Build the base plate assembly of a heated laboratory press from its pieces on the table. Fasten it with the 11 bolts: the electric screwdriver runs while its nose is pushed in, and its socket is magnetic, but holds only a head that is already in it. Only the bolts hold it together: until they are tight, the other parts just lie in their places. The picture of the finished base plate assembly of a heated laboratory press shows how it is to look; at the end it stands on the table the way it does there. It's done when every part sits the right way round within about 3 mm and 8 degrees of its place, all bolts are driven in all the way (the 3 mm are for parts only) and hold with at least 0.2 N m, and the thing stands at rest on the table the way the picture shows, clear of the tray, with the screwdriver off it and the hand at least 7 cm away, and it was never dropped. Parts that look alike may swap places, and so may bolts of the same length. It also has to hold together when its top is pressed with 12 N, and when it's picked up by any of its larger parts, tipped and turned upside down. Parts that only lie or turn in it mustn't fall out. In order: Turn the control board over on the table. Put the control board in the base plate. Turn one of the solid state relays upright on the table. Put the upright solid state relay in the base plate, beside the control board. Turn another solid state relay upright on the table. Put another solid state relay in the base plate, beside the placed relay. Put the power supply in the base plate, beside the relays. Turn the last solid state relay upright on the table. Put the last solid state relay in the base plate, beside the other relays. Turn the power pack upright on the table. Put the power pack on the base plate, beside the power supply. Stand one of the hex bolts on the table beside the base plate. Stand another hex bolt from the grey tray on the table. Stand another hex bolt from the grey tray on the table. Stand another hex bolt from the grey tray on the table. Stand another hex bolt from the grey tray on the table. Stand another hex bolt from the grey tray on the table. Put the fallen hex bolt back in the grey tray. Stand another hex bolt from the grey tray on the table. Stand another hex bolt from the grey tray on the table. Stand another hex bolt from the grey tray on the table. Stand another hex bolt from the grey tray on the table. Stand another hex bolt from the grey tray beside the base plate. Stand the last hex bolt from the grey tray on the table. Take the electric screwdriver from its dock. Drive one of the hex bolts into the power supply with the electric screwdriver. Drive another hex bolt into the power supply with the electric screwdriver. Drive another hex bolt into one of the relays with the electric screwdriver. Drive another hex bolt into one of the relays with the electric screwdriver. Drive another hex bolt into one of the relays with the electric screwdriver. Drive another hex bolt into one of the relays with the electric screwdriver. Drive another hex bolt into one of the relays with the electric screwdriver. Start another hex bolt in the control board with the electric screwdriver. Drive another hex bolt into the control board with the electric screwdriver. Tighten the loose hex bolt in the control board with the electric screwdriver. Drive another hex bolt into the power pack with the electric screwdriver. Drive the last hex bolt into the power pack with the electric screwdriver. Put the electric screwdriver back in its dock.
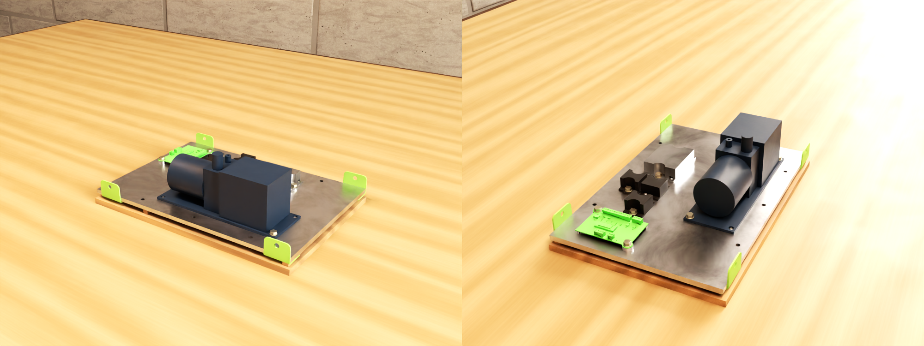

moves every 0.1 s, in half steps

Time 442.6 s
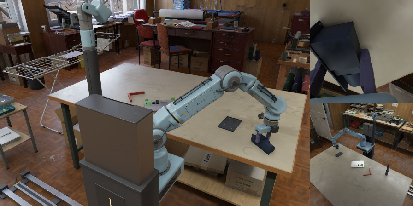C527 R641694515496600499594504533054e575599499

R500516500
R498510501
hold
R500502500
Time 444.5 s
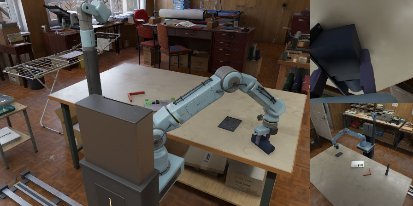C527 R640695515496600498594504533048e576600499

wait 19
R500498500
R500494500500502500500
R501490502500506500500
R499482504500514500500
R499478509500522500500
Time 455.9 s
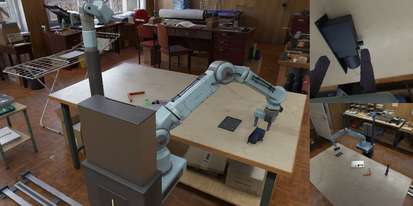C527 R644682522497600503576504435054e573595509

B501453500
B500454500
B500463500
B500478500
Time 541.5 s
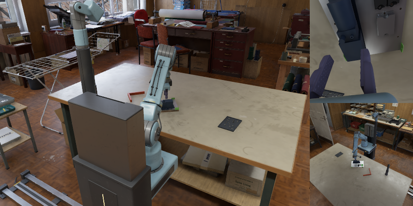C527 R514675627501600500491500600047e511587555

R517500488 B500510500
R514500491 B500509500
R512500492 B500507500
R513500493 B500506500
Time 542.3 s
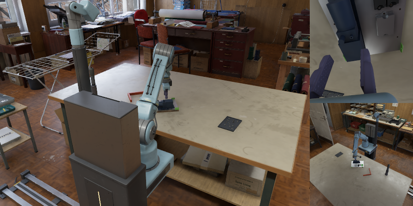C527 R514675627501600500491500600047e509585556

hold
hold
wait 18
R500500500500500500503
R509502495501504502500
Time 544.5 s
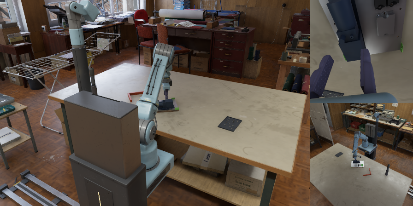C527 R514675627501600500491500600047e509585556

R519504489499508504491
R539506480500514511500
R559510468499522515490
R571514462500528519500
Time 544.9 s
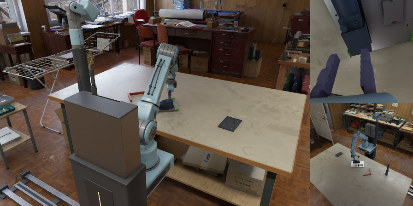C527 R523677623494600500502500600038e515585553

R575514460503530520495
R577514460503530520500
R578514457503530520495
R579516459505530520500
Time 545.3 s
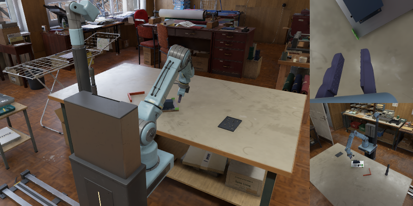C527 R539680614479598505525500597029e528587545

R578514462507530519495e567516455
R578512462507530519500
R579514459509530518496
R576514462511530517500
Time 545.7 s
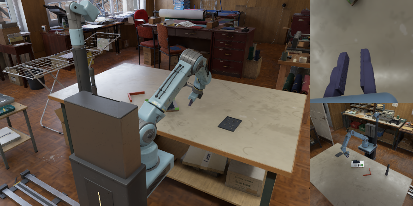C527 R556683605468593517547500589021e542590536

R578514462511530517495
R578514463512530517500
R578512463512530515496
R582512462514532514500e554530442
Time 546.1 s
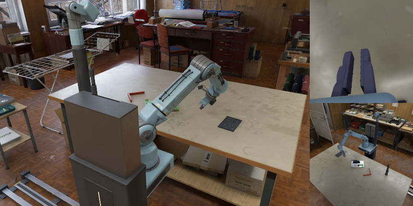C527 R574686597463587533566500575014e554596525

R580512463514530514500
R582514462515530514500
R580514463517530513500
R580510463517530511500
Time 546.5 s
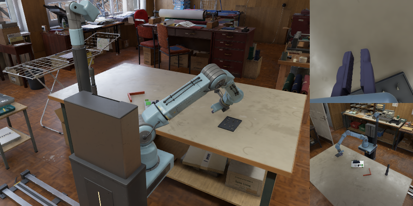C527 R592689589464578551582500558013e564603512

R580510463517530511503
R576510464518530508503
R578512463517528507503
R562508471515522505497e524536455
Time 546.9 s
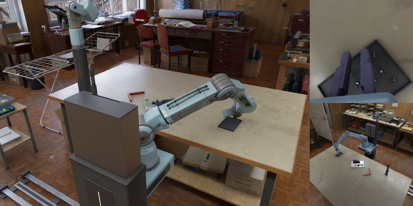C527 R609691580472568568592500538016e571611501

R542506481510516505500
R524502489
R508500497
hold
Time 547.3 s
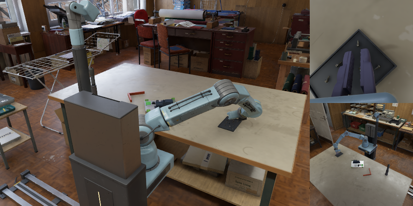C527 R615691578475564572595500532012e573615497

R500500500500502500500
hold
hold
hold
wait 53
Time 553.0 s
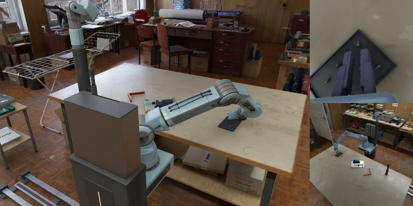C527 R615691578476564573595500531012e573615497

R499502503500502500500
R496506508500504500500
R495510515500508500500
R492514520502514499500
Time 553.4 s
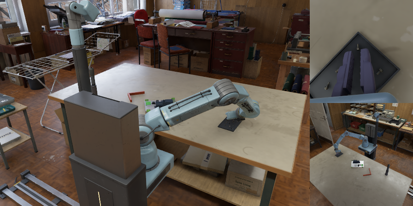C527 R614693580480564574596500526012e573615498

R492516518502512499500
R494518513500508500500
R497514510
R499508504500502500500
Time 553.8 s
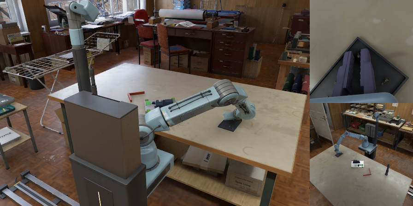C527 R613696583483564575598500521012e573616499

R501504502
hold
R500502500
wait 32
R500502500500500500488
hold
hold
hold
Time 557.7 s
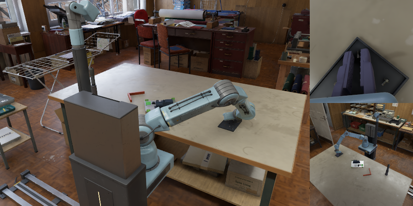C527 R613696583484564575598500521012e574616499

hold
hold
hold
hold
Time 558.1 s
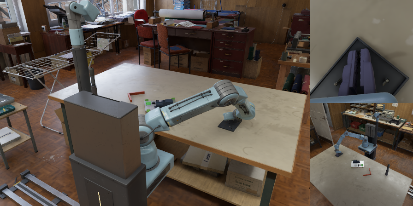C527 R613696583484564575598500521006e574616499

hold
R500498500
R500494500497500499500
R489486506493504498500
R476478515487506498500
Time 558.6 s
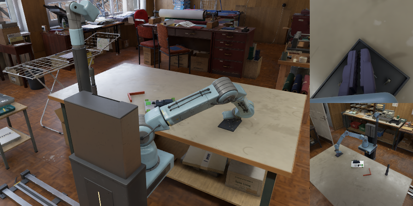C527 R611694584486567573598500519006e572613500

R459478523478508497500
R447486530471510497500
R439490532467512497500
R437494533465514498500
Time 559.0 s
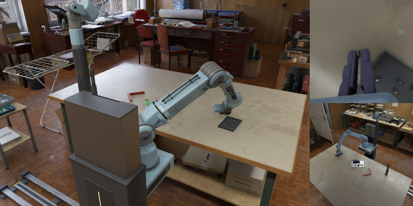C527 R600691590492581558599502511006e561599514

R439496532465512498500
R437498533465512498500
R435500532466514499500
R434500530465514502500e418486587
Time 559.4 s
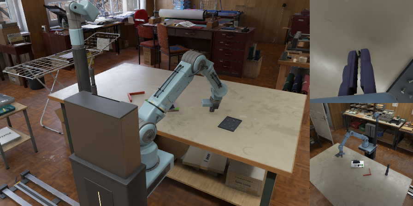C527 R586691597497593536600503501006e544591534

R437502531465512502500
R435502532465512502500
R434502534465512504500
R437502533467512503500
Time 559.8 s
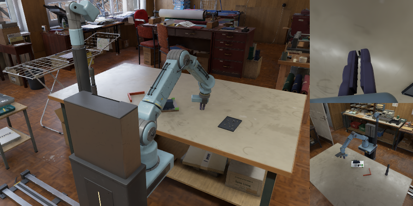C527 R572691604497599511599504490006e527592551

R436504534466512506500
R435506532466512506500
R437508531467510508500
R433506532467510508500
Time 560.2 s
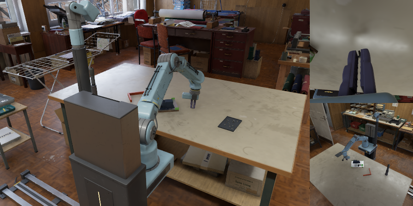C527 R557692611492599486598506481006e516600564

R435510532467512508500
R437514531469512509500
R453514523477508508500
R469512513485504505500
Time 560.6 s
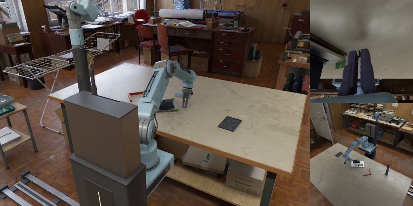C527 R546695617485593468596506472006e511612573

R483508506491502503500
hold
R500500500
hold
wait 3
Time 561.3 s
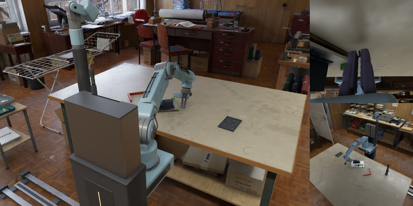C527 R544695618484592465596506472006e510615575

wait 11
R500502500499502498500
R500502500496502495500
R501504502493500492500
R501504502492500490500
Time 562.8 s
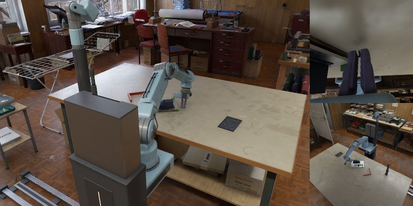C527 R544696618487592463596502471006e509616575

R500506500492500490500
R500506500
R500506500497500499500
R502506499
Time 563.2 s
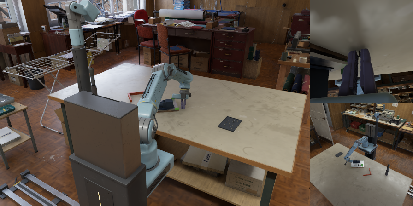C527 R544697618490591459596497471006e507618577

hold
R500500500
hold
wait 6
R500500500500500500508
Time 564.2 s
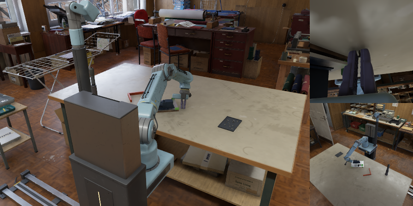C527 R544697618490591459596497471006e507618577

hold
hold
hold
R500500500500500500514
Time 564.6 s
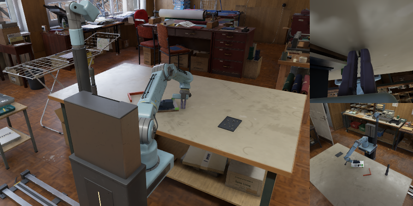C527 R544697618490591459596497471006e507618577

R500500500500500500503
hold
hold
hold
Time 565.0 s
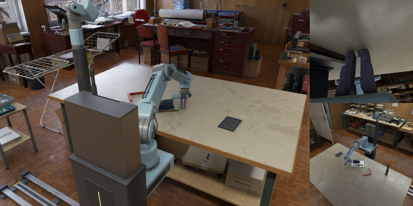C527 R544697618490591459596497471008e507618577

hold
R500500500500500500504
hold
hold
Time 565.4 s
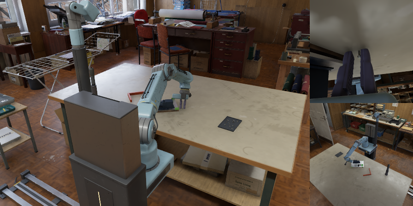C527 R544697618490591459596497471012e507618577

R502498499
R502496499
R504486499
R504476499
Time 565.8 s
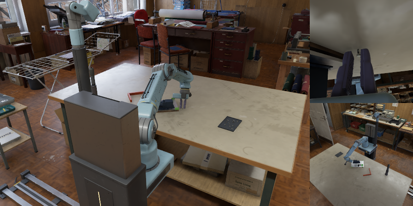C527 R545696618490591459596497471013e508618576

R504472499
R501476502
R500486500
hold
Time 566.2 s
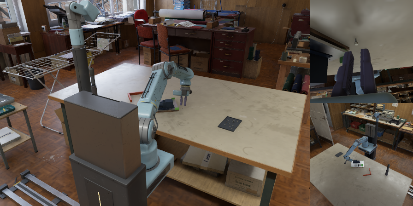C527 R545691618490591459596497471013e507615576

R500500500
hold
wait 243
R503500497502500499500
R510500492506498498500
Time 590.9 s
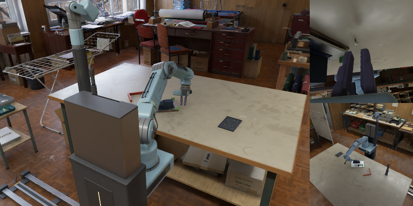C527 R545691618491591459596497471013e507615575

R524500483511492496500
R538500469518486496500
R551500458524482496500
R556500454528482496500
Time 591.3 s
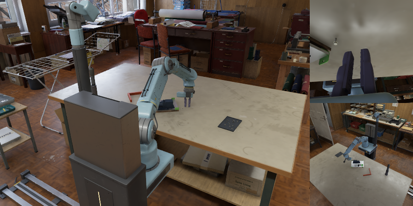C527 R553691611497596471598497480013e509605570

R556500454528482496503
R558498454530480496503
R558498454531480497503
R558500454530480500496
